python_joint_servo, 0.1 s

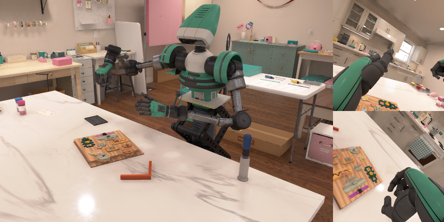R joints 61 60 -30 109 65 -86 22, 541 -286 276, 0 0 -100, 98 19 0, 3, tips 17 34 106, 18 60 108, 6 43 74, -10 40 66, -21 39 60. L joints 19 28 -31 113 60 -8 28, 523 -18 223, 28 -94 -20, -85 -14 -51, 0, tips 64 -96 80, 23 -81 105, 5 -84 111, -13 -78 105, -32 -68 91. Torso joints 230. Base. Camera 1493 1051 713, -70 -63 -34, -68 74 2
right.servo_j([1.065, 1.053, -0.529, 1.895, 1.137, -1.493, 0.384])
right.gripper.move(0.003)
right.move_thumb(0.017, 0.034, 0.106)
right.move_index(0.018, 0.060, 0.108)
right.move_middle(0.006, 0.043, 0.074)
right.move_ring(-0.010, 0.040, 0.066)
right.move_little(-0.021, 0.039, 0.060)
left.servo_j([0.329, 0.481, -0.534, 1.971, 1.054, -0.143, 0.495])
left.gripper.move(0.000)
left.move_thumb(0.064, -0.096, 0.080)
left.move_index(0.023, -0.081, 0.105)
left.move_middle(0.005, -0.084, 0.111)
left.move_ring(-0.013, -0.078, 0.105)
left.move_little(-0.032, -0.068, 0.091)
torso.move(0.230)
base.move(0.000, 0.000, 0.000)

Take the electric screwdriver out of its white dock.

right.servo_j([1.066, 1.053, -0.530, 1.895, 1.136, -1.496, 0.384])
right.move_thumb(0.017, 0.034, 0.107)
right.move_ring(-0.010, 0.040, 0.065)
left.servo_j([0.196, 0.498, -0.415, 2.007, 1.235, 0.146, 0.422])
left.move_little(-0.031, -0.068, 0.091)
